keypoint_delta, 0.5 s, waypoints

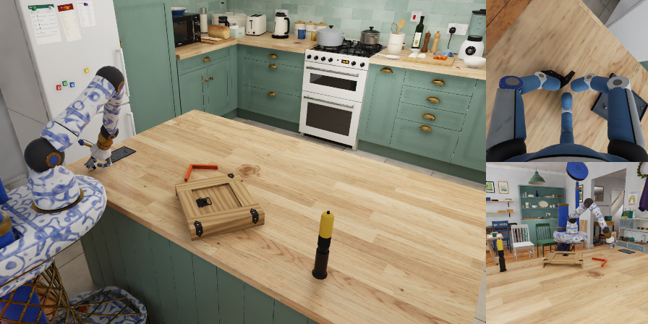R -699 842 1472, -51 82 27, 46 0 89, 17, tips 0 -20 130, 13 7 129, -13 7 129. Base. Camera 868, 0 49 87, 100 0 0

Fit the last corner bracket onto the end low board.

R494508502494500489506500511t500499503i505503503m495503504 B500500500
